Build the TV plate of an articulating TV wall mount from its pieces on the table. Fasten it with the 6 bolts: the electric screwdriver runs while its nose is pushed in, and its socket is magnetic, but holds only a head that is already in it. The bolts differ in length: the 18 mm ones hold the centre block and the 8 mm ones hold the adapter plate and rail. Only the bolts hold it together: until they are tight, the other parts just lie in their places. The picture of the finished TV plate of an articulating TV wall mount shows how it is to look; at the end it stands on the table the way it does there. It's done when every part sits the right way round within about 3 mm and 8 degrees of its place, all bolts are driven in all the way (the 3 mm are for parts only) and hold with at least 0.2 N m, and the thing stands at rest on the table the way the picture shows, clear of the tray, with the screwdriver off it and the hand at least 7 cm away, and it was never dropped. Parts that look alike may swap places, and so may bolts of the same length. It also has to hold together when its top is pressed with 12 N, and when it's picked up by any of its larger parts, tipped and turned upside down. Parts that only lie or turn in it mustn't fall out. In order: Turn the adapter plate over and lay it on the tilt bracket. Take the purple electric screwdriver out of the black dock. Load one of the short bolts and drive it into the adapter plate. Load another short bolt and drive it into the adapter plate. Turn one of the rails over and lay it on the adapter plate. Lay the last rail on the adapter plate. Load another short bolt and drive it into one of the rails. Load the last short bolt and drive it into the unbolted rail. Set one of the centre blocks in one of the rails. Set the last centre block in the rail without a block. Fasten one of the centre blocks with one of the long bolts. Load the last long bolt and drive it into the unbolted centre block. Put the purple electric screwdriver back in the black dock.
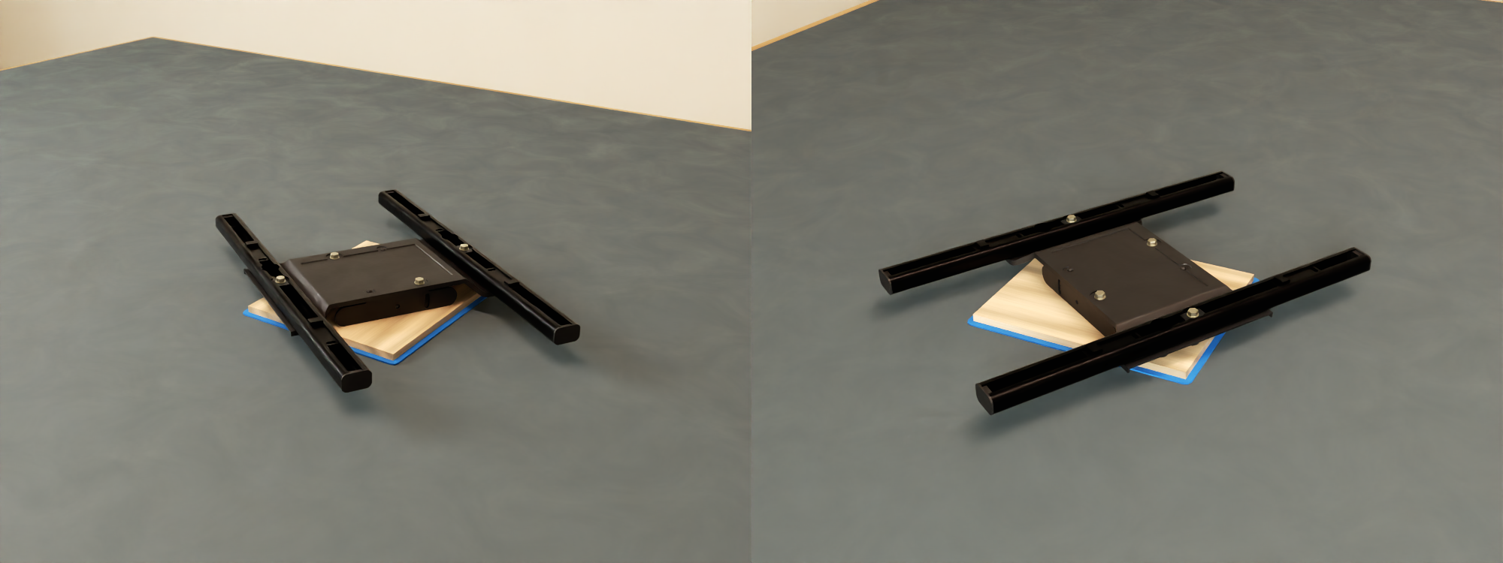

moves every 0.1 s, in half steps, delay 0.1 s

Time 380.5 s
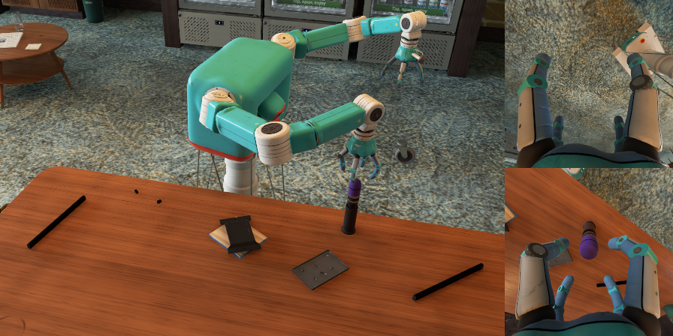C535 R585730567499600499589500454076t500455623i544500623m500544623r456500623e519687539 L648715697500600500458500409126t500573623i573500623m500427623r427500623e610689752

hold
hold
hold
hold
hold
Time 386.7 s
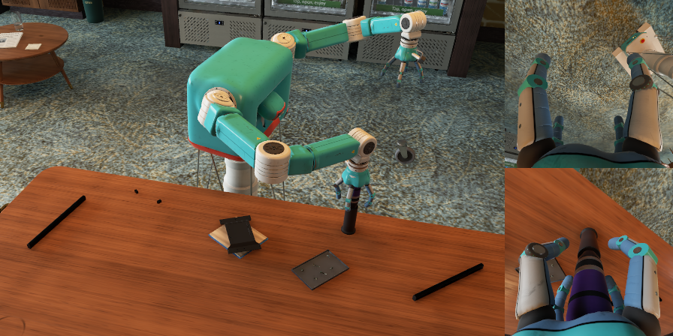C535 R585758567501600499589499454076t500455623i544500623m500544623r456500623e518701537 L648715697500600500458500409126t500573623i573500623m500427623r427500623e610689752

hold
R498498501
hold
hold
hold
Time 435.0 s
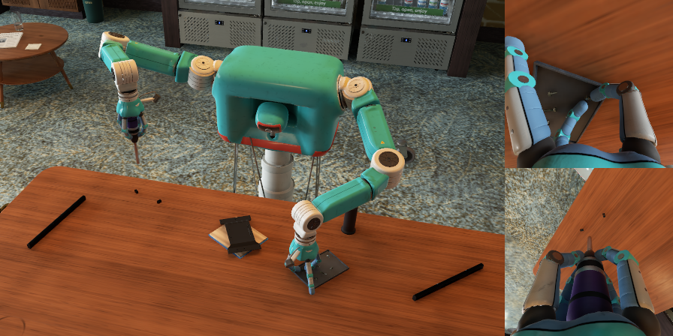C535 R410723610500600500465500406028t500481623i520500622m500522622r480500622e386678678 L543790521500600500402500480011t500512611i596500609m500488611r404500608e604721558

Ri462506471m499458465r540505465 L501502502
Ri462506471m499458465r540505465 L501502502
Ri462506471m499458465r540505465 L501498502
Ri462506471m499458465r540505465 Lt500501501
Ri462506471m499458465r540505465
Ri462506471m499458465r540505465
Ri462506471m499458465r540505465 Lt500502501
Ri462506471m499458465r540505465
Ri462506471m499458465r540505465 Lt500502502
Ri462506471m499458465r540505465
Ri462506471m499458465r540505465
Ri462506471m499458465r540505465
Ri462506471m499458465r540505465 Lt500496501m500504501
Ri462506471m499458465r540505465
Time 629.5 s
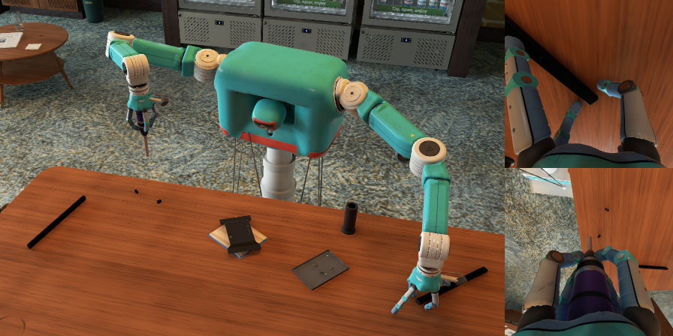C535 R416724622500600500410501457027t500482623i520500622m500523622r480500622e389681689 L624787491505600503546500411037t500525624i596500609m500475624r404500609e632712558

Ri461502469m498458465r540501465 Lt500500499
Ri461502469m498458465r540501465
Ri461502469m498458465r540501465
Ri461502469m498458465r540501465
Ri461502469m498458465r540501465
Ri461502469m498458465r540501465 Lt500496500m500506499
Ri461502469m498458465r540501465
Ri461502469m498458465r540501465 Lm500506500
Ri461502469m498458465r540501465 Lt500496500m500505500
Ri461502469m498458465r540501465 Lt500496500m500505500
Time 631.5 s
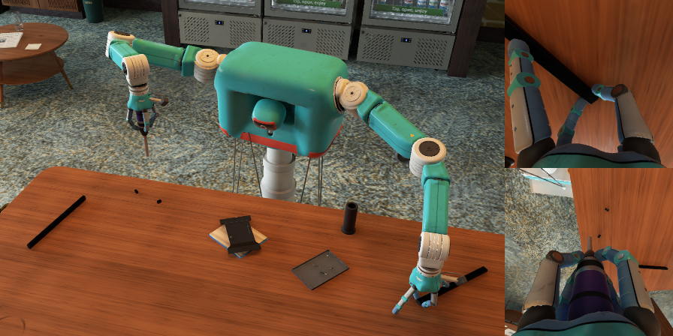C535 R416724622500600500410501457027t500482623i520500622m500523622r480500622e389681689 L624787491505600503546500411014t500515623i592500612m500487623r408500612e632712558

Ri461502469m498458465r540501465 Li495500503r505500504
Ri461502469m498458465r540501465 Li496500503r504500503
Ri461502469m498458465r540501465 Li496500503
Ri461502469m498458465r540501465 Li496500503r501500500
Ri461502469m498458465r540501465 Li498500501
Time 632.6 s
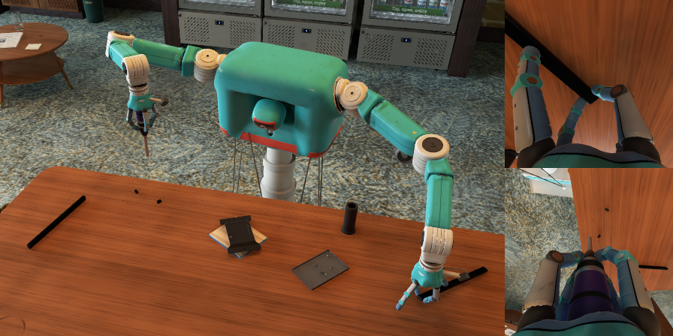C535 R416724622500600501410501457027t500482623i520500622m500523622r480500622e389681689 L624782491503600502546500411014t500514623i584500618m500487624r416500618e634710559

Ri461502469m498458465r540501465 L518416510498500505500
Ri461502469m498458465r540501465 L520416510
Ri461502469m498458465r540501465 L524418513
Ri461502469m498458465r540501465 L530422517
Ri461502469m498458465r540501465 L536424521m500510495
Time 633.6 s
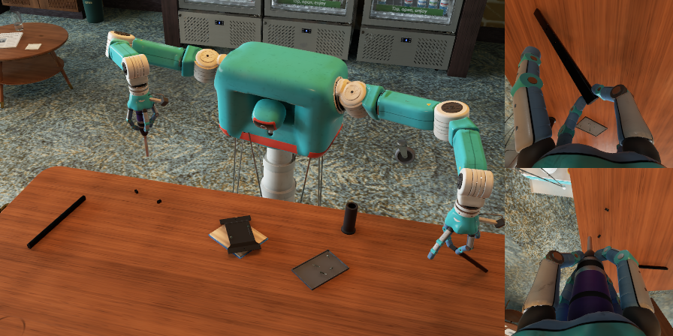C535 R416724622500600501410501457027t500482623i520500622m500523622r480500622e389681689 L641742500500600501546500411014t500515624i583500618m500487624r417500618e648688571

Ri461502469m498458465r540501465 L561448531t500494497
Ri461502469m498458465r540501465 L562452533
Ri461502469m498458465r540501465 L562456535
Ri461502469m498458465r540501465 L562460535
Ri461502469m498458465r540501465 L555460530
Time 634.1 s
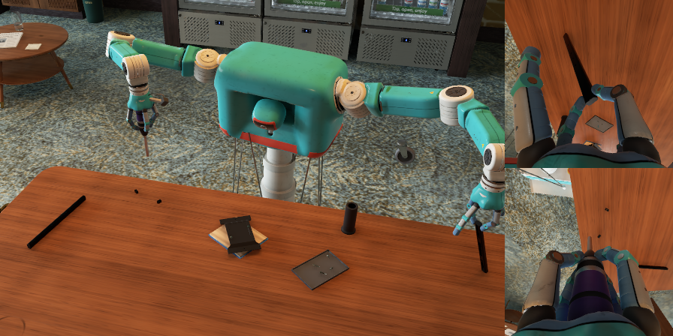C535 R416724622500600501410501457027t500482623i520500622m500523622r480500622e389681689 L658730509500600501546500411014t500515623i583500618m500487624r417500618e653680580

Ri461502469m498458465r540501465 L540460521
Ri461502469m498458465r540501465 L512460508499500503500
Ri461502469m498458465r540501465 L483466492498500505500
Ri461502469m498458465r540501465 L460480479496500506500
Ri461502469m498458465r540501465 L445492470496500506500
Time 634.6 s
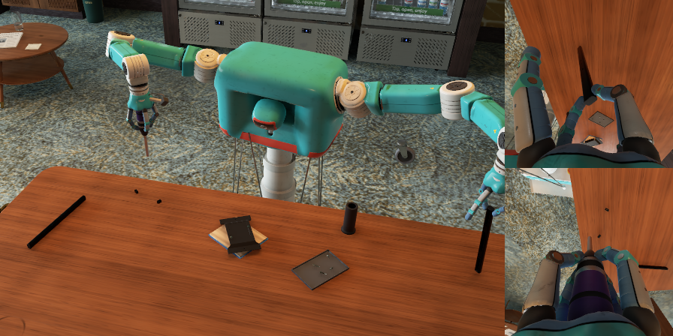C535 R416724622500600500410501457027t500482623i520500622m500523622r480500622e389681689 L661720510497600499546501411014t500514623i583500618m500487624r417500618e654677583

Ri461502469m498458465r540501465 L437496468497500508500t500494498
Ri461502469m498458465r540501465 L434498467495500509500
Rt499527483i461502470m498458465r540501466 L437498468495500509500
Rt499527483i461502470m498458465r540501466 L437496468495500509500
Ri461502469m498458465r540501465 L437496468495500509500
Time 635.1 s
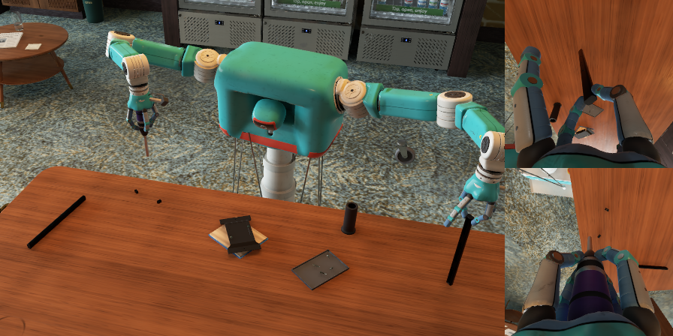C535 R416724622500600500410501457027t500482623i520500622m500523622r480500622e389681689 L644720501490599496546501411014t500515624i583500618m500487624r417500618e650681575

Ri461502469m498458465r540501465 L437496468494500507500
Ri461502469m498458465r540501465 L436496466494500507500
Rt499527483i461502470m498458465r540501466 L436496466495500509500
Rt499527483i461502470m498458465r540501466 L437496468495500509500t500494497
Rt499527483i461502470m498458465r540501466 L437496469495500509500
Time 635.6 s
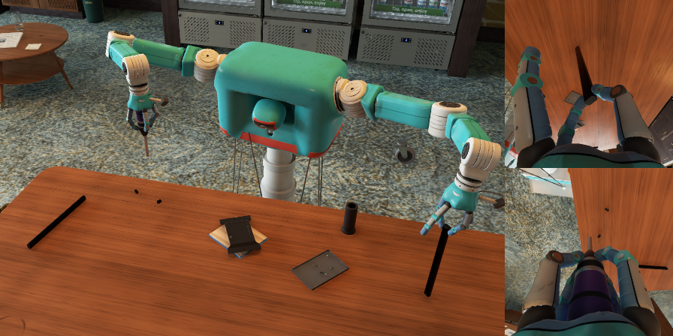C535 R416724622500600500410501457027t500482623i520500622m500523622r480500622e389681689 L626720492483598492546500411014t500515624i583500618m500487624r417500618e643685567

Ri461502469m498458465r540501465 L440496470497500508500
Ri461502469m498458465r540501465 L443498471496500506500
Rt499527483i461502470m498458465r540501466 L462508480495500504500
Rt499527483i461502470m498458465r540501466 L486518493
Rt499527483i461502470m498458465r540501466 L498512501
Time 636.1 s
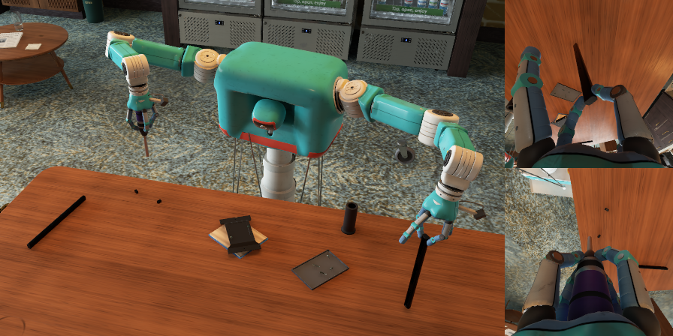C535 R416724622500600500410501457027t500482623i520500622m500523622r480500622e389681689 L612721484478597489546500411014t500514624i583500618m500487624r417500618e635688560

Rt499527483i461502469m498458465r540501465 L501502502
Rt499527483i461502469m498458465r540501465
Rt499527483i461502470m498458465r540501466
Rt499527483i462502470m498458465r540501466
Rt499527483i461502470m498458465r540501466
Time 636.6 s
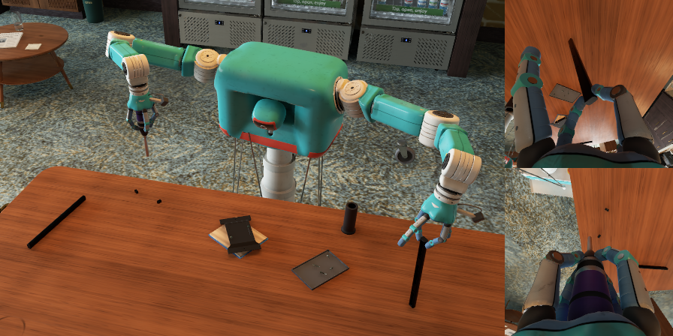C535 R416724622500600500410501457027t500482623i520500622m500523622r480500622e389681689 L612724484477597488546500411014t500514624i583500618m500487624r417500618e636689560

Rt499527483i461502470m498458465r540501466
Rt499527483i461502470m498458465r540501466
Rt499527483i461502470m498458465r540501466
Rt499527483i461502470m498458465r540501466 L501498502
Rt499527483i461502470m498458465r540501466 L500500500
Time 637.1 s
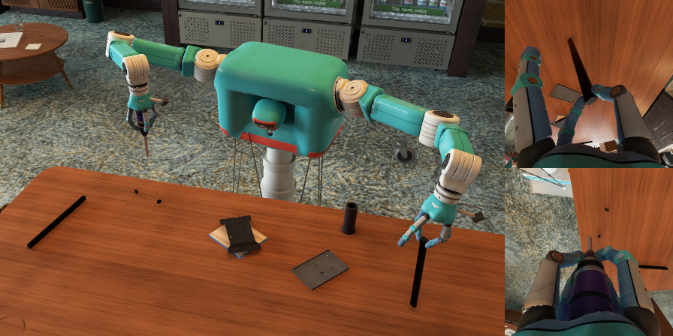C535 R416724622500600500410501457027t500482623i520500622m500523622r480500622e389681689 L612724484477597488546500411014t500514624i583500618m500487624r417500618e636689560

Rt499527483i461502470m498458465r540501466 L501502502
Rt499527483i461502470m498458465r540501466 L501504502
Rt499527483i461502470m498458465r540501466 L501502502
Rt499527483i461502470m498458465r540501466 L501504502
Rt499527483i462502470m498458465r540501466 L501496502
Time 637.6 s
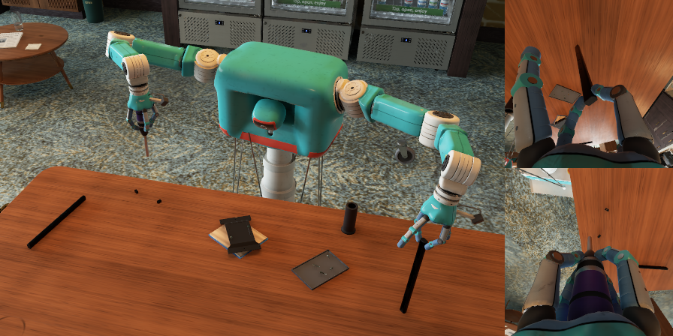C535 R416724622500600500410501457027t500482623i520500622m500523622r480500622e389681689 L611725484477597488546500411014t500514624i583500618m500487624r417500618e636689560

Rt499527483i462502470m498458465r540501466 L503494501
Rt499527483i461502470m498458465r540501466
Rt499527483i461502470m498458465r540501466
Rt499527483i461502470m498458465r540501466
Rt499527483i462502470m498458465r540501466
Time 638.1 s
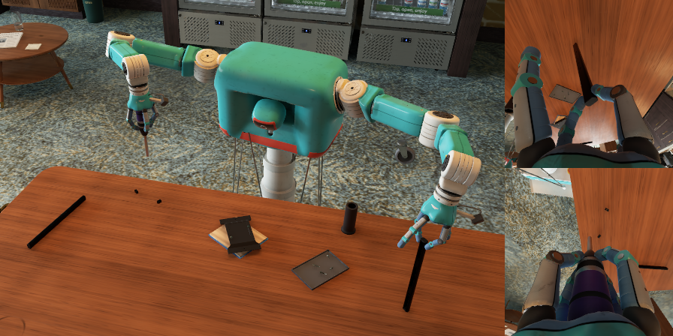C535 R416724622500600500410501457027t500482623i520500622m500523622r480500622e389681689 L612725484477597488546500411013t500514624i583500618m500488624r417500618e636689560

Rt499527483i462502470m498458465r540501466
Rt499527483i462502470m498458465r540501466
Rt499527483i461502470m498458465r540501466
Rt499527483i461502470m498458465r540501466
Rt499527483i462502470m498458465r540501466 L509496505
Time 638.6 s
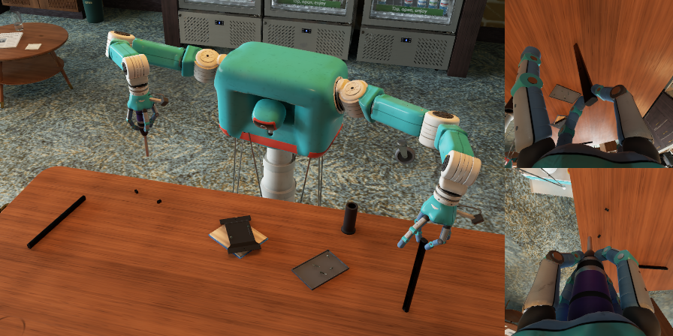C535 R416724622500600500410501457027t500482623i520500622m500523622r480500622e389681689 L612725484477597488546500411013t500514624i583500618m500488624r417500618e636689560

Rt499527483i462502470m498458465r540501466 L524496513
Rt499527483i462502470m498458465r540501466 L536496521501500502500
Rt499527483i462502470m498458465r540501466 L545496526
Rt499527483i462502470m498458465r540501466 L547498527
Rt499527483i462502470m498458465r540501466 L547500527
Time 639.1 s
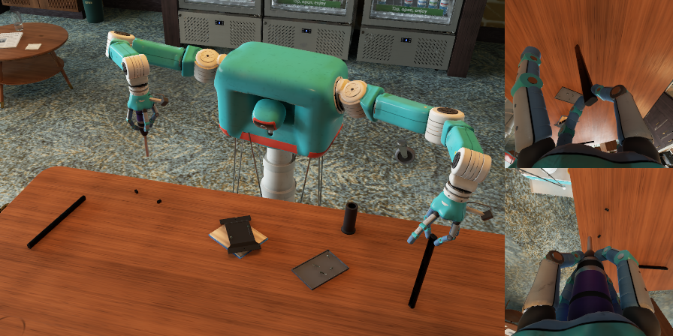C535 R416724622500600500410501457027t500482623i520500622m500523622r480500622e389681689 L620725489477597489546501411013t500514624i583500618m500488624r417500618e641688564

Rt499527483i462502470m498458465r540501466 L550502528
Rt499527483i462502470m498458465r540501466 L555504530
Rt499527483i462502470m498458465r540501466 L561510531
Rt499527483i462502470m498458465r540501466 L567516535
Rt499527483i462502470m498458465r540501466 L570520538502500499500
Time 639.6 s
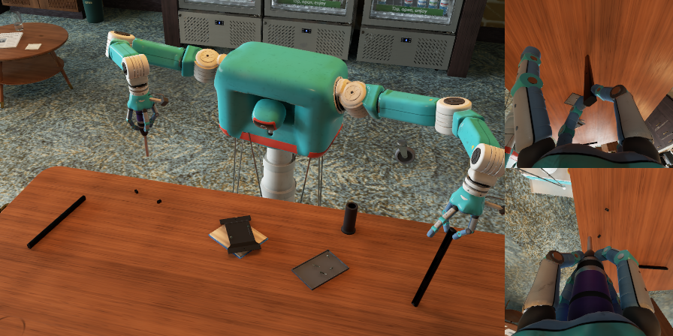C535 R416724622500600501410501457027t500482623i520500622m500523622r480500622e389681689 L635727496476596488546501411012t500514623i583500618m500488623r417500618e649685573

Rt499527483i462502470m498458465r540501466 L570524538
Rt499527483i462502470m498458465r540501466 L570530536501500497500
Rt499527483i462502470m498458465r540501466 L567534535m500506497
Rt499527483i462502470m498458465r540501466 L564538534
Rt499527483i462502470m498458465r540501466 L561540531501500497500
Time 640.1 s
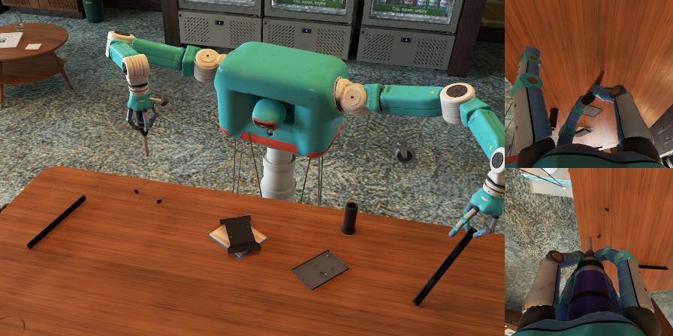C535 R416724622500600501410501457027t500482623i520500622m500523622r480500622e389681689 L652735505478597489546501411010t500513623i583500618m500490623r417500618e655680583

Rt499527483i462502470m498458465r540501466 L558546531
Rt499527483i462502470m498458465r540501466 L554550532
Rt499527483i462502470m498458465r540501466 L552556531501500497500
Rt499527483i462502470m498458465r540501466 L549560526
Rt499527483i462502470m498458465r540501466 L543562522
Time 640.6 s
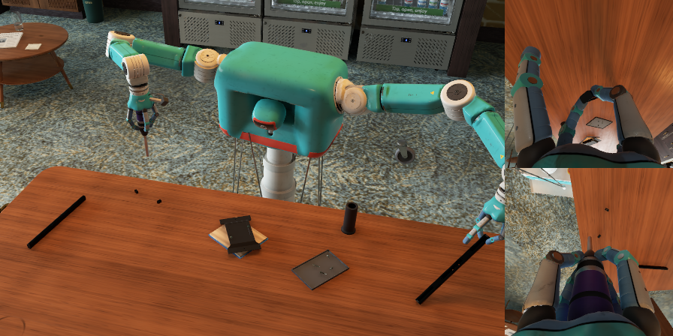C535 R416724622500600500410501457027t500482623i520500622m500523622r480500622e389681689 L668751514480597490546500411010t500513623i583500618m500490623r417500618e657680586

Rt499527483i462502470m498458465r540501466 L538562520501500497500
Rt499527483i462502470m498458465r540501466 L531556519
Rt499527483i462502470m498458465r540501466 L525550515
Rt499527483i462502470m498458465r540501466 L520546510
Rt499527483i462502470m498458465r540501466 L515544509
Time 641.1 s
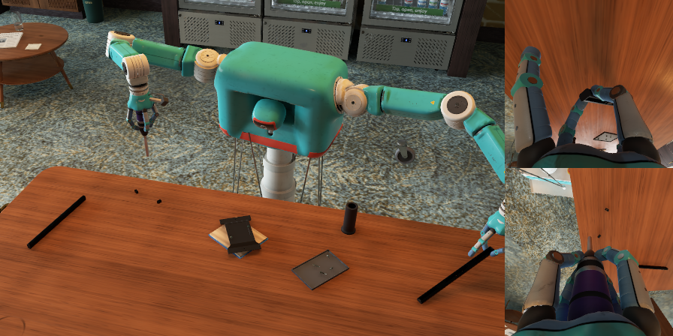C535 R416724622500600500410501457027t500482623i520500622m500523622r480500622e389681689 L677767519481598490546500411010t500513623i583500618m500490623r417500618e658687585

Rt499527483i462502470m498458465r540501466 L513542509502498499500
Rt499527483i462502470m498458465r540501466 L512542508
Rt499527483i462502470m498458465r540501466 L509542505
Rt499527483i462502470m498458465r540501466 L507538506
Rt499527483i462502470m498458465r540501466 L506526504
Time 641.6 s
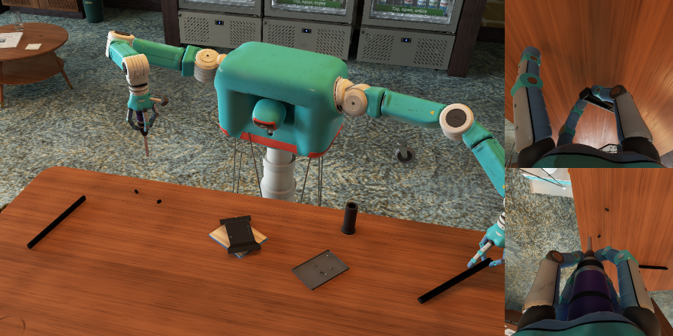C535 R416724622500600500410501457027t500482623i520500622m500523622r480500622e389681689 L680780520481598491546501411010t500513623i583500618m500490623r417500618e658696583

Rt499527483i462502470m498458465r540501466 L503510503
Rt499527483i462502470m498458465r540501466 L501500502
Rt499527483i462502470m498458465r540501466
Rt499527483i462502470m498458465r540502466
Rt499527483i462502470m498458465r540502466
Rt499527483i462502470m498458465r540502466
Rt499527483i462502470m498458465r540502466
Rt499527483i462502470m498458465r540502466
Rt499527483i462502470m498458465r540502466 L500498500501500497500
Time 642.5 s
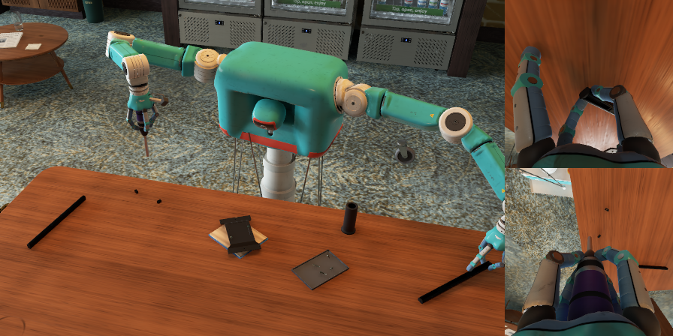C535 R416724622500600500410501457027t500482623i520500622m500523622r480500622e389681689 L681783521481598491546501411010t500513623i583500618m500490623r417500618e658699583

Rt499527483i462502470m498458465r540502466 L500502500502502495500
Rt499527483i462502470m498458465r540502466 L500506500502502495500
Rt499527483i462502470m498458465r540502466 L500508500504500494500
Rt499527483i462502470m498458465r540502466 L500506500503498492500
Rt499527483i462502470m498458465r540502466 L500506500503500492500
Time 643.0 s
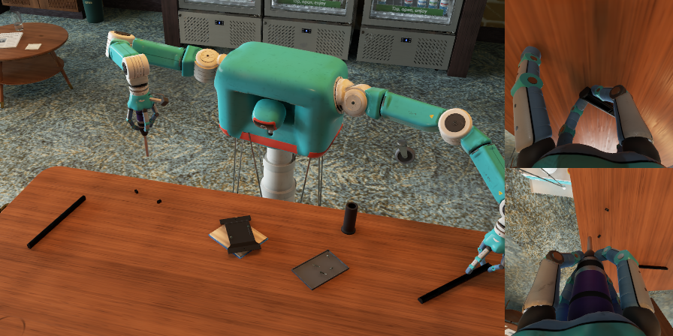C535 R416724622500600500410501457027t500482623i520500622m500523622r480500622e389681689 L681785521486599493546501411010t500513623i583500618m500490623r417500618e658700582

Rt499527483i462502470m498458465r540502466 L501506502504500494500
Rt499527483i462502470m498458465r540502466 L500508500504500494500
Rt499527483i462502470m498458465r540502466 L500504500502500495500
Rt499527483i462502470m498458465r540502466
Rt499527483i462502470m498458465r540502466
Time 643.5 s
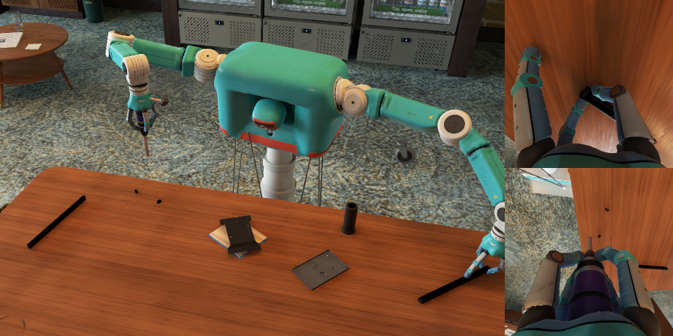C535 R416724622500600500410501457027t500482623i520500622m500523622r480500622e389681689 L681787521491600496546500411010t500513623i583500618m500490623r417500618e657700581

Rt499527483i462502470m498458465r540502466
Rt499527483i462502470m498458465r540502466
Rt499527483i462502470m498458465r540502466
Rt499527483i462502470m498458465r540502466
Rt499527483i462502470m498458465r540502466
Rt499527483i462502470m498458465r540502466 L501498502t500496498m500504498
Rt499527483i462502470m498458465r540502466 Lt500499499m500502499
Rt499527483i462502470m498458465r540502466 Lt500501500m500499500
Rt499527483i462502470m498458465r540502466 Lt500502500m500498500
Rt499527483i462502470m498458465r540502466 Lt500503500m500497500
Rt499527483i462502470m498458465r540502466 Lt500504500m500496500
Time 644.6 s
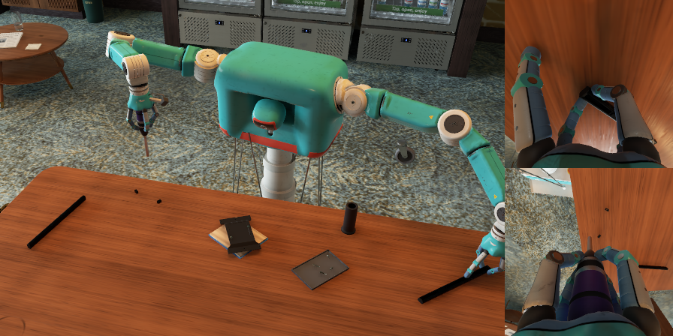C535 R416724622500600500410501457027t500482623i520500622m500523622r480500622e389681689 L681787521492600496546500411013t500514623i583500618m500488623r417500618e657700581

Rt499527483i462502470m498458465r540502466 Lt500510500i506500496m500488500r494500496
Rt499527483i462502470m498458465r540502466 Lt500508500i509500494r492500495
Rt499527483i462502470m498458465r540502466 Li510500493r492500495
Rt499527483i462502470m498458465r540502466 Lt500502500i508500494r493500495
Rt499527483i462502470m498458465r540502465 Lr494500495
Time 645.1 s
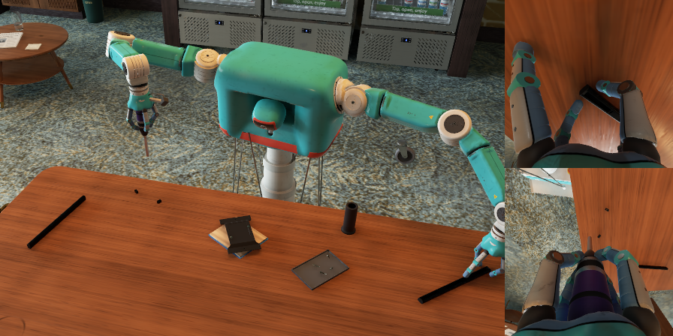C535 R416724622500600500410501457027t500482623i520500622m500523622r480500622e389681689 L681787521492600496546500411033t500524623i591500613m500477623r410500614e657700581

Rt499527483i462502470m498458465r540502465
Rt499527483i462502470m498458465r540502466 Li501500499
Rt499527483i462502470m498458465r540502466 Lr498500499
Rt499527483i462502470m498458465r540502466
Rt499527483i462502470m498458465r540502465
Rt499527483i462502470m498458465r540502465
Rt499527483i462502470m498458465r540502466
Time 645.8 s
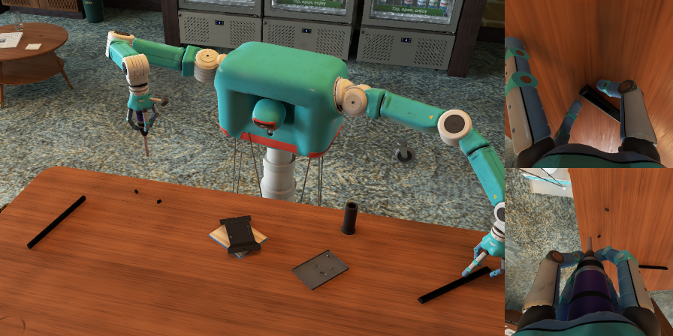C535 R416724622500600500410501457027t500482623i520500622m500523622r480500622e389681689 L681787521492600496546500411036t500525623i596500609m500475623r404500608e657700581

Rt499527483i462502470m498458465r540502466
Rt499527483i462502470m498458465r540502465
Rt499527483i462502470m498458465r540502465 L501490502
Rt499527483i462502470m498458465r540502465 L501478502
Rt499527483i462502470m498458465r540502466 L500464500
Rt499527483i462502470m498458465r540502466 L500456500
Rt499527483i462502470m498458465r540502465 L500456500
Rt499527483i462502470m498458465r540502465 L500464500
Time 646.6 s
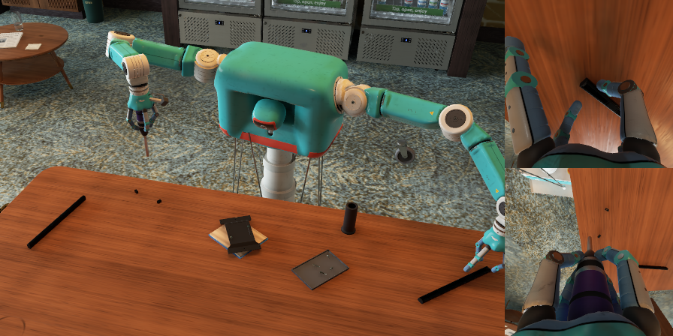C535 R416724622500600500410501457027t500482623i520500622m500523622r480500622e389681689 L681781521492600496546500411036t500525623i596500609m500475623r404500608e658696582

Rt499527483i462502470m498458465r540502465 L501476502
Rt499527483i462502470m498458465r540502466 L501488502
Rt499527483i462502470m498458465r540502466
Rt499527483i462502470m498458465r540502465
Rt499527483i462502470m498458465r540502465
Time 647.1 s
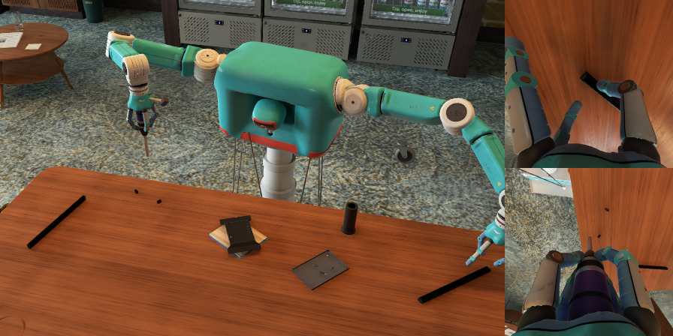C535 R416724622500600500410501457027t500482623i520500622m500523622r480500622e389681689 L681776521492600496546500411036t500525623i596500609m500475623r404500608e658692583

Rt499527483i462502470m498458465r540502465
Rt499527483i462502470m498458465r540502465
Rt499527483i462502470m498458465r540502465
Rt499527483i462502470m498458465r540502465
Rt499527483i462502470m498458465r540502465
Rt499527483i462502470m498458465r540502465 L500496500502500499500
Rt499527483i462502470m498458465r540502465
Rt499527483i462502470m498458465r540502465
Rt499527483i462502470m498458465r540502465
Rt499527483i462502470m498458465r540502465
Rt499527483i462502470m498458465r540502465
Rt499527483i462502470m498458465r540502465
Rt499527483i462502470m498458465r540502465
Rt499527483i462502470m498458465r540502465
Rt499527483i462502470m498458465r540502465
Rt499527483i462502470m498458465r540502465
Rt499527483i462502470m498458465r540502465
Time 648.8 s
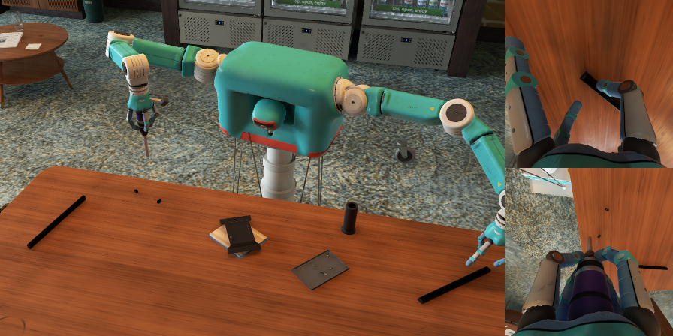C535 R416724622500600500410501457027t500482623i520500622m500523622r480500622e389681689 L681776521492600497546501411036t500525623i596500609m500475623r404500608e658693583

Rt499527483i462502470m498458465r540502465
Rt499527483i462502470m498458465r540502465
Rt499527483i462502470m498458465r540502465
Rt499527483i462502470m498458465r540502465
Rt499527483i462502470m498458465r540502465
Rt499527483i462502470m498458465r540502465
Rt499527483i462502470m498458465r540502465
Rt499527483i462502470m498458465r540502465
Rt499527483i462502470m498458465r540502465
Rt499527483i462502470m498458465r540502465
Rt499527483i462502470m498458465r540502465
Rt499527483i462502470m498458465r540502465
Rt499527483i462502470m498458465r540502465
Rt499527483i462502470m498458465r540502465
Rt499527483i462502470m498458465r540502465
Rt499527483i462502470m498458465r540502466
Rt499527483i462502470m498458465r540502466
Rt499527483i462502470m498458465r540502465
Rt499527483i462502470m498458465r540502465
Rt499527483i462502470m498458465r540502465
Rt499527483i462502470m498458465r540502465
Rt499527483i462502470m498458465r540502466
Rt499527483i462502470m498458465r540502466
Rt499527483i462502470m498458465r540502465
Rt499527483i462502470m498458465r540502465
Rt499527483i462502470m498458465r540502465
Rt499527483i462502470m498458465r540502465
Rt499527483i462502470m498458465r540502466
Rt499527483i462502470m498458465r540502466
Rt499527483i462502470m498458465r540502465
Rt499527483i462502470m498458465r540502465
Rt499527483i462502470m498458465r540502465
Rt499527483i462502470m498458465r540502465
Rt499527483i462502470m498458465r540502466
Rt499527483i462502470m498458465r540502466
Rt499527483i462502470m498458465r540502465
Rt499527483i462502470m498458465r540502465
Rt499527483i462502470m498458465r540502465
Rt499527483i462502470m498458465r540502465
Rt499527483i462502470m498458465r540502466
Rt499527483i462502470m498458465r540502466
Rt499527483i462502470m498458465r540502465
Rt499527483i462502470m498458465r540502465
Rt499527483i462502470m498458465r540502465
Rt499527483i462502470m498458465r540502465
Rt499527483i462502470m498458465r540502466
Rt499527483i462502470m498458465r540502466
Rt499527483i462502470m498458465r540502465
Rt499527483i462502470m498458465r540502465
Rt499527483i462502470m498458465r540502465
Rt499527483i462502470m498458465r540502465
Rt499527483i462502470m498458465r540502466
Rt499527483i462502470m498458465r540502466
Rt499527483i462502470m498458465r540502465
Rt499527483i462502470m498458465r540502465
Rt499527483i462502470m498458465r540502465
Rt499527483i462502470m498458465r540502465
Rt499527483i462502470m498458465r540502466
Rt499527483i462502470m498458465r540502466
Rt499527483i462502470m498458465r540502465
Rt499527483i462502470m498458465r540502465
Rt499527483i462502470m498458465r540502465
Rt499527483i462502470m498458465r540502466
Rt499527483i462502470m498458465r540502466
Rt499527483i462502470m498458465r540502465
Rt499527483i462502470m498458465r540502465
Rt499527483i462502470m498458465r540502465
Rt499527483i462502470m498458465r540502465
Rt499527483i462502470m498458465r540502466
Rt499527483i462502470m498458465r540502466 Lt500501500m500499500
Rt499527483i462502470m498458465r540502465 Lt500508503i497500503m500492503r504500503
Rt499527483i462502470m498458465r540502465 Lt500524504i489500508m500476504r511500508
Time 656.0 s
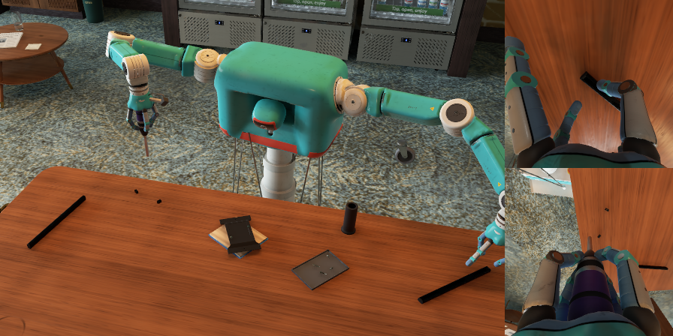C535 R416724622500600500410501457027t500482623i520500622m500523622r480500622e389681689 L681776521492600497546501411036t500525623i596500609m500475623r404500608e658693583

Rt499527483i462502470m498458465r540502465 Lt500538502i481500512m500461502r519500512
Rt499527483i462502470m498458465r540502465 Lt500537497i480500511m500461497r519500511
Rt499527483i462502470m498458465r540502465 Lt500524496i486500507m500473495
Rt499527483i462502470m498458465r540502465 Lt500513497
Rt499527483i462502470m498458465r540502465
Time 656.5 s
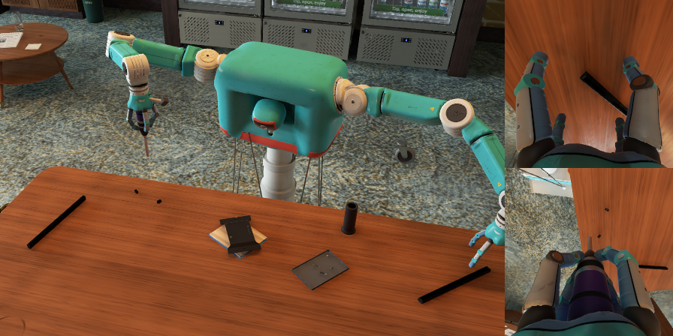C535 R416724622500600500410501457027t500482623i520500622m500523622r480500622e389681689 L681776521492600497546501411121t500568624i575500622m500433625r424500621e658693583

Rt499527483i462502470m498458465r540502465 Lm500497500
Rt499527483i462502470m498458465r540502465
Rt499527483i462502470m498458465r540502465
Rt499527483i462502470m498458465r540502465 Lm500501500
Rt499527483i462502470m498458465r540502465 Lt500499500
Rt499527483i462502470m498458465r540502465 L501496502
Rt499527483i462502470m498458465r540502465 L501482502
Rt499527483i462502470m498458465r540502465 L500462500t500498500i497500501m500502500r504500501
